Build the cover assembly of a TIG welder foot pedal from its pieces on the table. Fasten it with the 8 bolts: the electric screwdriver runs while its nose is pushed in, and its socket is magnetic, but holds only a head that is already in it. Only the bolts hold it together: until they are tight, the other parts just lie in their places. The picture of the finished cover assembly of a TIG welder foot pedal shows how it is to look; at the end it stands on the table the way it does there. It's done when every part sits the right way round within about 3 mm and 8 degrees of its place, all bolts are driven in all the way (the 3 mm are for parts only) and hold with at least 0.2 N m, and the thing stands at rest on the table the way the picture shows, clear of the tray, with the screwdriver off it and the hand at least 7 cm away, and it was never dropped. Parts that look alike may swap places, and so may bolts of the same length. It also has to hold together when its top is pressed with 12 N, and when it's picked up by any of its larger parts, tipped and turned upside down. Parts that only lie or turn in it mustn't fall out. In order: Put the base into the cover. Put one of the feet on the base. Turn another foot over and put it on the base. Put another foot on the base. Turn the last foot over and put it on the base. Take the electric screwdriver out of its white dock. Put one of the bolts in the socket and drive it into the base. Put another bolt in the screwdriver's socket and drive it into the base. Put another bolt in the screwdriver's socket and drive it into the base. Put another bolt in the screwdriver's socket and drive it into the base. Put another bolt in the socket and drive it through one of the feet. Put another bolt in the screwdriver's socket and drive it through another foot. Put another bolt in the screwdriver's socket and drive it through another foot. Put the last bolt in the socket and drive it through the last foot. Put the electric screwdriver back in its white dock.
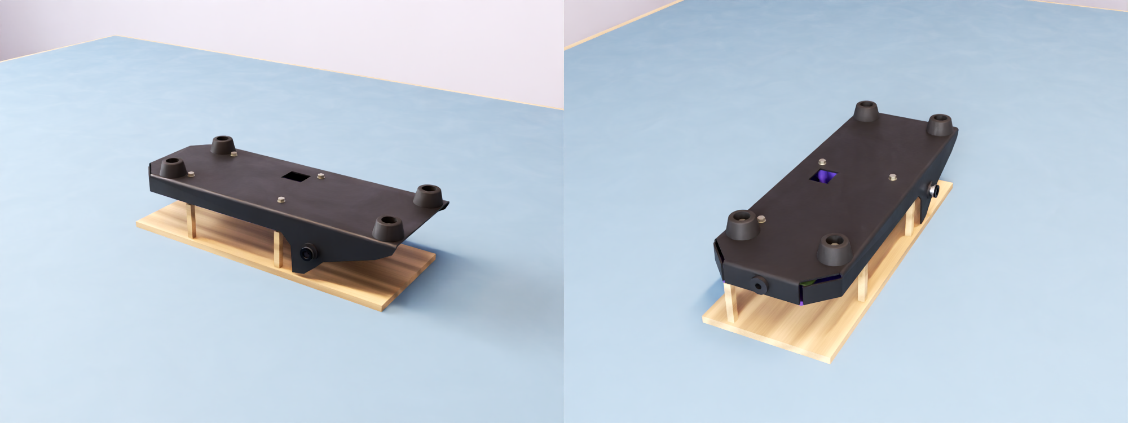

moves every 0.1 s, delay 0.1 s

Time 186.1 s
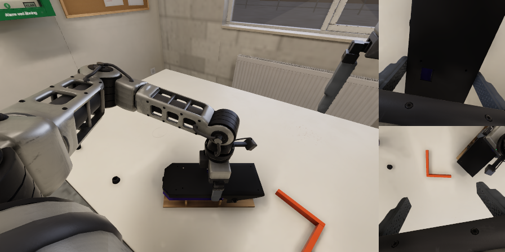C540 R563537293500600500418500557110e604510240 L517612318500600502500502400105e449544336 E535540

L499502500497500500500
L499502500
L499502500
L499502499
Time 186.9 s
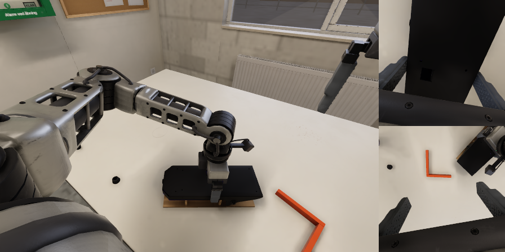C540 R563537293500600500418500557110e604510240 L517615318500600500500500400105e448545335 E535540

hold
L500500500
hold
hold
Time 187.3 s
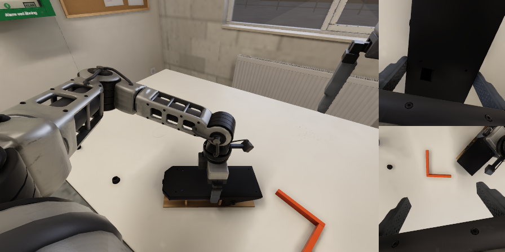C540 R563537293500600500418500557110e604510240 L517616318500600500500500400105e449546335 E535540

hold
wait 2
Le493534492
hold
hold
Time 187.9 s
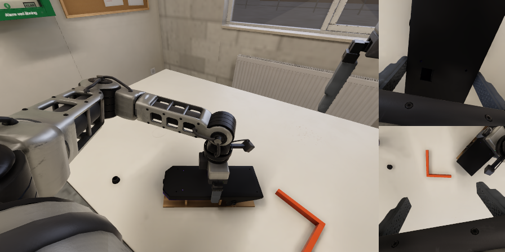C540 R563536293500600500418500557110e604509240 L517615318500600500500500400105e447554333 E535540

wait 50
L500498500
L500497500
L500496500
L500496499500499500500
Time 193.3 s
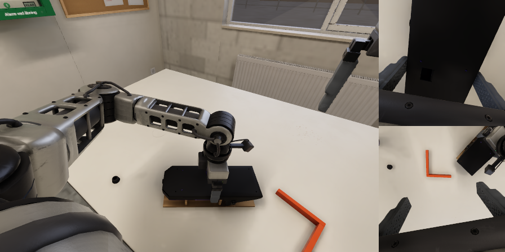C540 R563536293500600500418500557110e604509240 L517615318500600500500500400105e447554333 E535540

L501498499
hold
hold
L500500500
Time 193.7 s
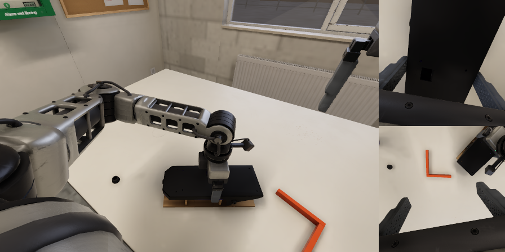C540 R563536293500600500418500557110e604509240 L517615318500600500501500400105e447554333 E535540

hold
L500500500
L500500500
L500500500
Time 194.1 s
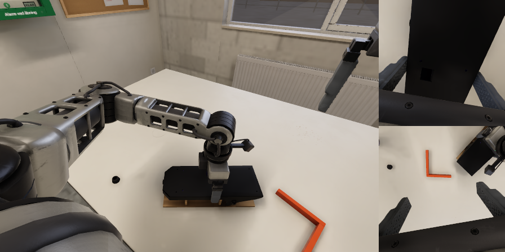C540 R563536293500600500418500557110e604509240 L517615318500600500501500400105e447554333 E535540

L500500500
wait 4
Le498512496
hold
hold
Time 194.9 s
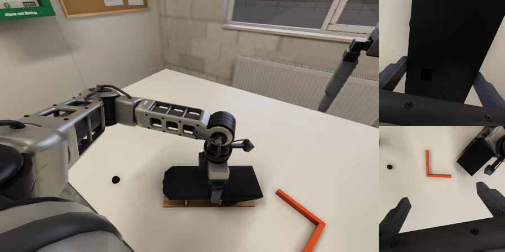C540 R563537293500600500418500557110e604509240 L517615318500600500501500400105e447557332 E535540

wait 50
L499498500
L499496500
hold
hold
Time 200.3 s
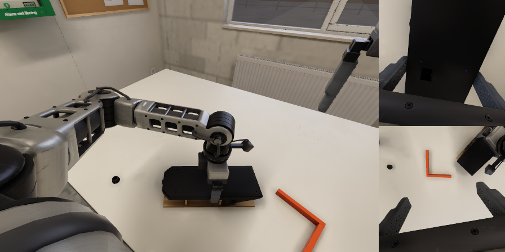C540 R563537293500600500418500557110e604509240 L517615318500600500501500400105e446557332 E535540

L501499500
hold
L500500500
L500500500
L500501500
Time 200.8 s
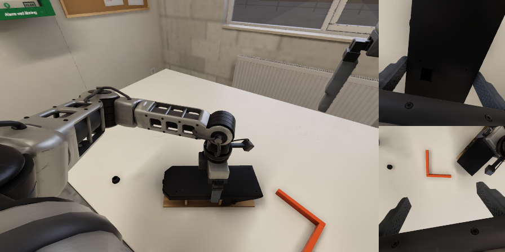C540 R563536293500600500418500557110e604509240 L517615318500600500501500400105e446557332 E535540

hold
hold
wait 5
Le500509497
hold
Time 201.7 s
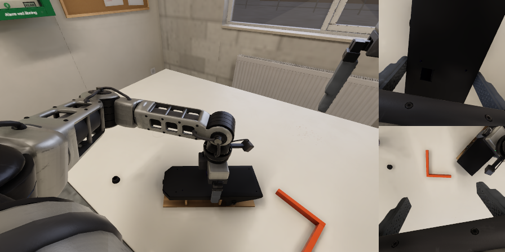C540 R563537293500600500418500557110e604509240 L517615318500600500501500400105e446558332 E535540

hold
hold
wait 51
L499501500500500501514
hold
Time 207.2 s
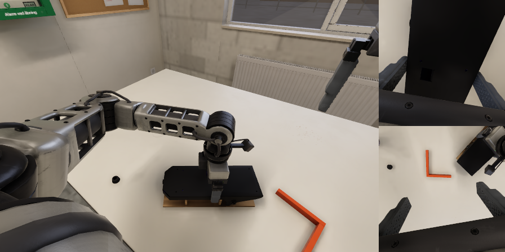C540 R563536293500600500418500557110e604509240 L517615318500600500501500400105e446559331 E535540

L500500500
hold
hold
L500495500
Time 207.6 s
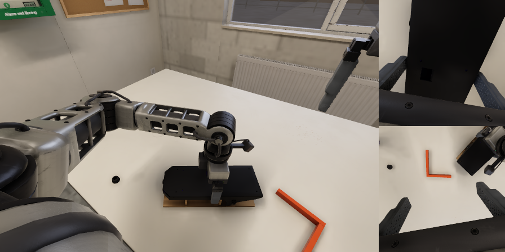C540 R563536293500600500418500557110e604509240 L517615318499600500501500400110e447559332 E535540

L500490500
L500486500
L500485500
L500487500
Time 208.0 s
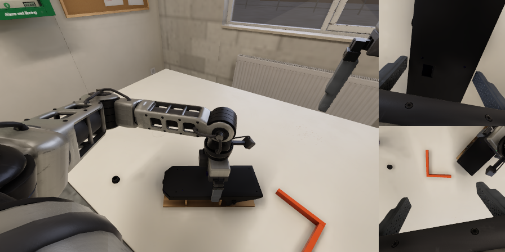C540 R563536293500600500418500557110e604509240 L517611318499600500501500400110e447557332 E535540

L500490500
hold
hold
L500500500
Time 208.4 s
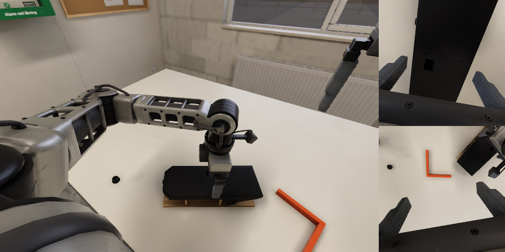C540 R563536293500600500418500557110e604509240 L517607318499600500501500400110e447556333 E535540

hold
Le499507498
hold
hold
hold
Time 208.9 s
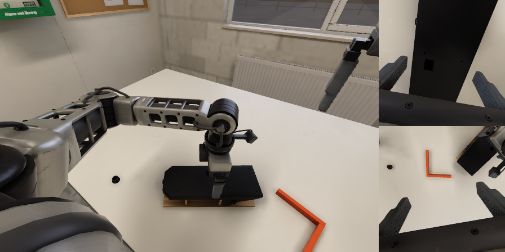C540 R563536293500600500418500557110e604509240 L517607318500600500501500400110e447558332 E535540

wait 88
E492508
E474524
E457540
E455541
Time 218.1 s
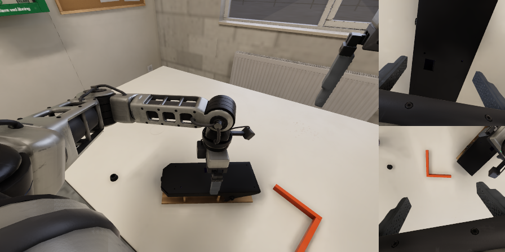C543 R560535297500600500415500553110e603508247 L512606319500600500506500400110e441557329 E532543

hold
hold
hold
hold
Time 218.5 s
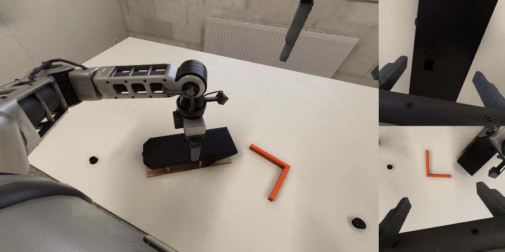C550 R550533306500600500409500541110e599506261 L500604321500600500519500402110e429554322 E524550

hold
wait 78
R500500500500500500495
R505504495500501500500e506498493 L500493500
R513509489500503500491e515496483 L500484500
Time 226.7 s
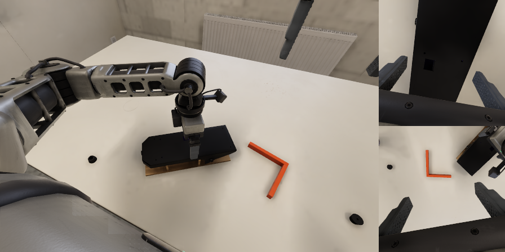C550 R551534304500600500409500542095e600505260 L500601321500600500520500402110e428554322 E524550

R523514481500506500500e523494472 L496480501
R530518476500509500492e528492461 L490481504
R534520472500510500500e529497457 L481485509
R535521470500511500492 L472490513
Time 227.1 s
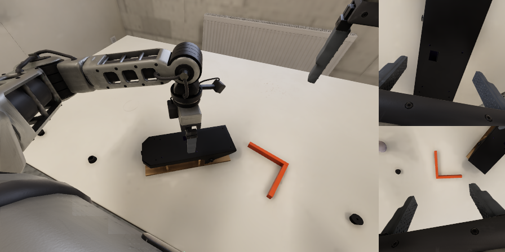C550 R562541296500600500414500552088e611503246 L496595323500600500520500402110e424550322 E524550

R536521470500511500500 L472495513
R536521471499511500493 L478497509
R536521471499511500500 L488498505
R536521471500512500492
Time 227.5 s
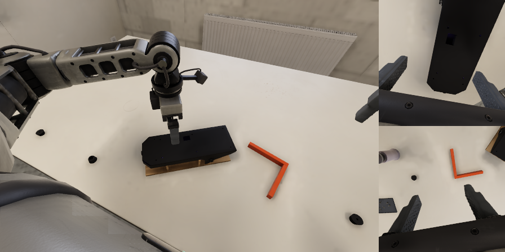C550 R578550283500600500424500565073e621511228 L486593327500600500520500402110e415547319 E524550

R535521470500512500500e512517453
R535521470499512500493 L500500500
R535520471499513500500
R535521471499513500492
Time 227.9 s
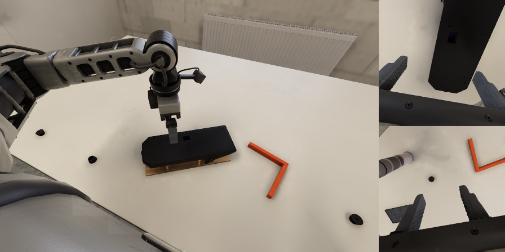C550 R593559270499600500437500578058e625519208 L486593327500600500520500402110e415547319 E524550

R536522471500513499500
R536523471500513499492
R536523471500513500500
R536523471500514500500
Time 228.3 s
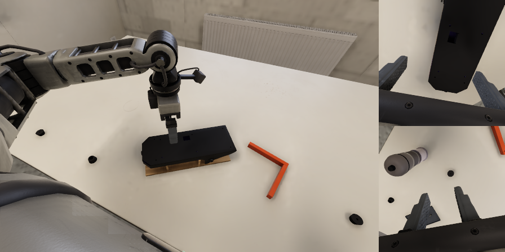C550 R610570256499600500456499590042e623527189 L486593327500600500520500402110e415547319 E524550

R535524471500514500500
R534524472499514499500
R534524472499514499500e487510473
R534525472500514500503
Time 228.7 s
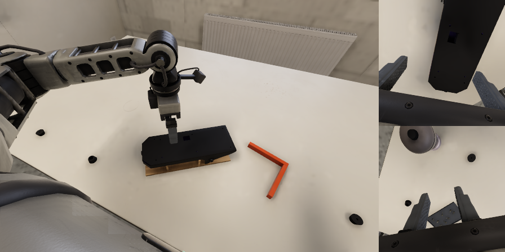C550 R625580244500600500476500597042e617531174 L486592327500600500520500402110e415546319 E524550

R535526472500515500500
R534525472500515499495e488505482
R533527472500516499500 Le499497499
R532528473500516500500e491504488
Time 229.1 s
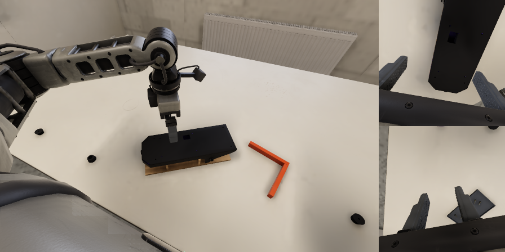C550 R639592232500600500499500600040e612533166 L486593327500600500520500402110e415548319 E524550

R531530473500516500500 L500500500
R531531475500517500500
R529531476500518499500
R527533478500518499500
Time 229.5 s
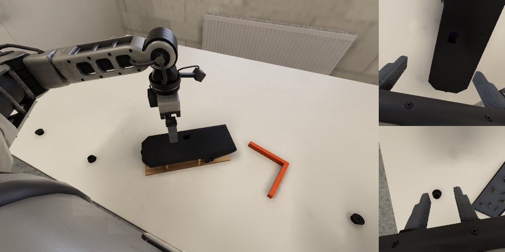C550 R650603223499600500521500598040e611533165 L486592327500600500520500402110e416547319 E524550

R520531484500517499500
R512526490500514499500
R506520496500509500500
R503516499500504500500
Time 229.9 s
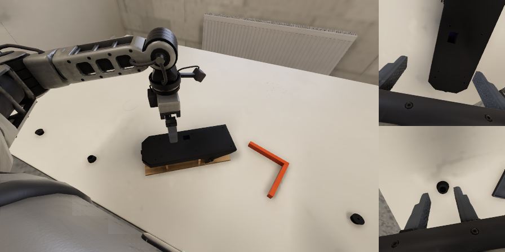C550 R657615218499600500541500591040e613533167 L486592327500600500520500402110e416547319 E524550

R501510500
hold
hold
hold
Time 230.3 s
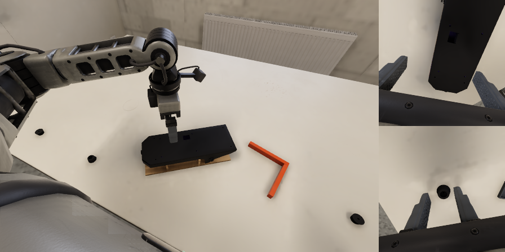C550 R657617218500600500541500591040e614533168 L486592327500600500520500402110e416547319 E524550

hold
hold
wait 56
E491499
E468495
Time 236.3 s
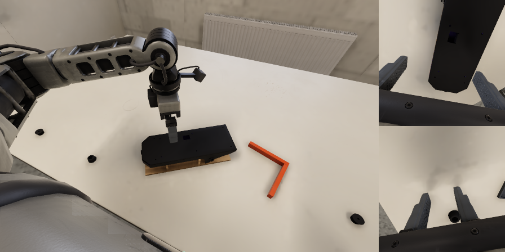C550 R657617219500600500540500592040e614533169 L486592327500600500520500402110e415547318 E524550

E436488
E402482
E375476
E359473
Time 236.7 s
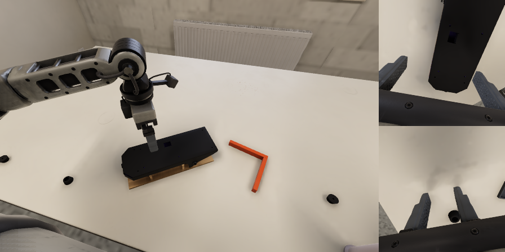C547 R651618272500600500507500600040e628534211 L453593316500600500552500415110e390548283 E504546

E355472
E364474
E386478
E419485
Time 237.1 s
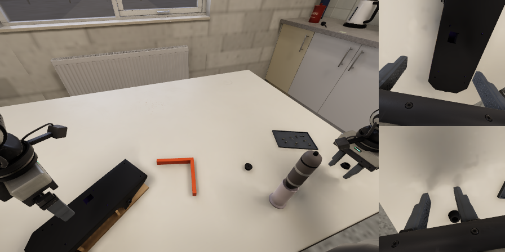C540 R602620348500600500450500587040e617536284 L413596274500600499591500458110e378550212 E470540

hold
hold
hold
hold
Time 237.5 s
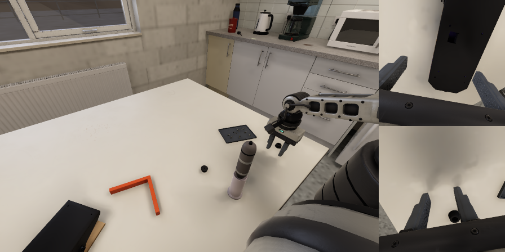C538 R582621362500600500437500578040e607537301 L407596260500600499596500473110e382551193 E461538

hold
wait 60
R500499500
R500492500e502504496
R500482500 Le500497499
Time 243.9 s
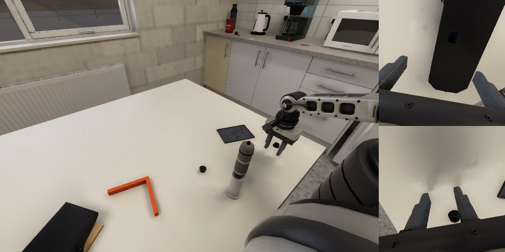C538 R582619362500600500437500578040e607537301 L407596260500600499596500473110e382551193 E461538

R499471500e505502490
R499465500
R500469499
R500476500
